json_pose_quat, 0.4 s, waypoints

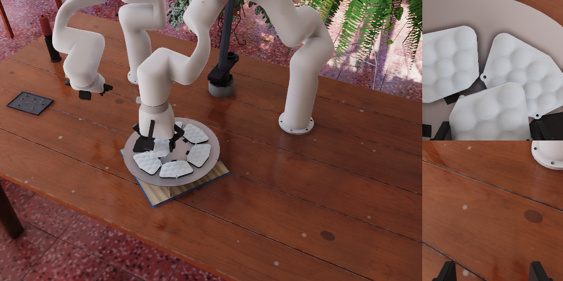R 360 -327 140, -49 -39 -78, -45 88 -16, 62. L 461 9 115, 1 0 -100, 28 -96 0, 66. Camera 1195 552 1015, -64 -32 -70, -44 90 0
{"right": {"position": [0.360, -0.327, 0.140], "rotation": [0.299, 0.196, -0.922, 0.150], "gripper": 0.062}, "left": {"position": [0.461, 0.009, 0.115], "rotation": [0.001, -0.990, -0.141, -0.004], "gripper": 0.066}}

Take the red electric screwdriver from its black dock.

{"right": {"position": [0.326, -0.420, 0.145], "rotation": [0.372, 0.221, -0.885, 0.175]}, "left": {"position": [0.434, -0.064, 0.098], "rotation": [-0.002, -0.997, -0.072, -0.003], "gripper": 0.061}}
